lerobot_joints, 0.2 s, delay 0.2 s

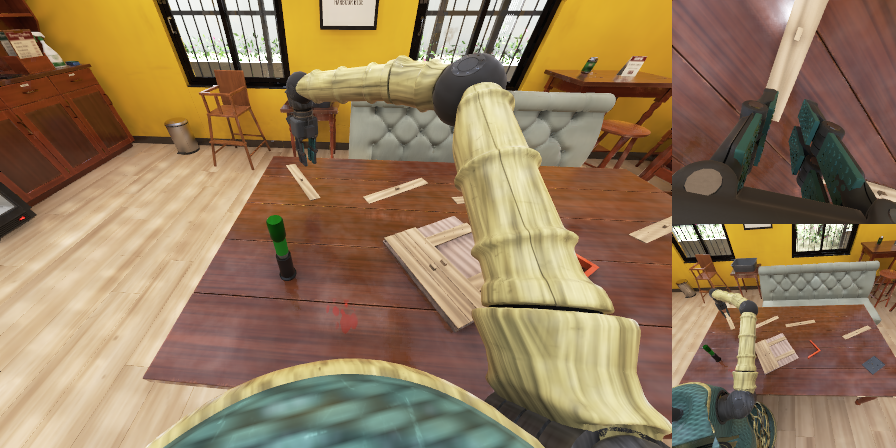R joints 115 17 58 66 -58 -81 -160, 922 -66 145, -1 0 -100, 33 -94 0, 24. Torso joints 456. Base. Camera 131 -16 549, 71 -14 -69, -20 -98 0
{"j1.pos": 115.1, "j2.pos": 16.9, "j3.pos": 58.3, "j4.pos": 66.0, "j5.pos": -57.7, "j6.pos": -80.6, "j7.pos": -160.1, "grip.pos": 22, "t1.pos": 455.6, "forward.pos": 0.0, "left.pos": 0.0, "turn_left.pos": 0.0}

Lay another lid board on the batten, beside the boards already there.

{"j1.pos": 106.8, "j2.pos": 8.7, "j3.pos": 58.2, "j4.pos": 49.0, "j5.pos": -58.2, "j6.pos": -80.6, "j7.pos": -163.2, "grip.pos": 22, "t1.pos": 455.7, "forward.pos": 0.0, "left.pos": 0.0, "turn_left.pos": 0.0}
